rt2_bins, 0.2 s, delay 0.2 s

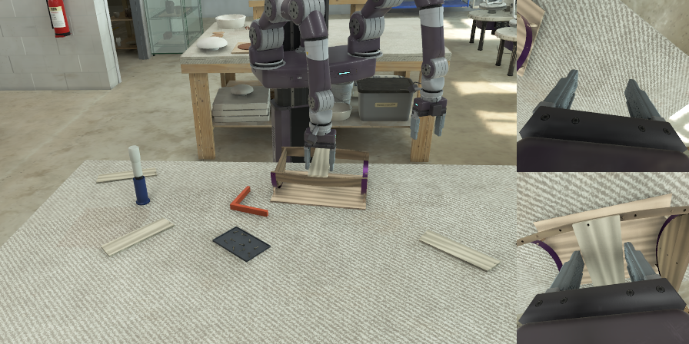R 417 -112 123, -1 0 -100, -44 -90 1, 68. L 413 265 182, 0 0 -100, 0 100 0, 78. Base. Camera 1742 -591 841, -87 18 -46, 23 97 -4

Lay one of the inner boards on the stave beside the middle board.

0 128 128 140 129 128 121 61 128 128 128 128 128 128 44 128 128 128
